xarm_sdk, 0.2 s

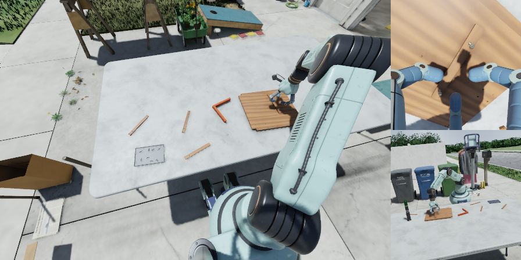R 430 -410 42, 0 0 -100, -4 -100 0, 40, tips 0 -28 133, 24 14 133, -24 14 133. Base. Head -14 62. Camera 41 195 650, 46 -11 -88, -24 -97 0
arm.set_servo_cartesian([430.4, -410.4, 42.5, 179.8, 0.1, -2.1])
arm.set_gripper_position(239)
arm.move_thumb(0.0, -27.9, 132.6)
arm.move_index(24.4, 13.9, 132.8)
arm.move_middle(-24.4, 13.7, 132.8)
base.move(0.0, 0.0, 0.0)
head.move(-14.0, 61.9)

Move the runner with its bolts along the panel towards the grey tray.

arm.set_servo_cartesian([430.4, -410.4, 21.5, 179.8, 0.0, -2.3])
arm.set_gripper_position(240)
arm.move_thumb(0.0, -28.1, 132.6)
arm.move_index(24.6, 13.9, 132.7)
arm.move_middle(-24.6, 13.7, 132.8)
base.move(-0.1, 0.0, 0.0)
head.move(-14.2, 61.8)
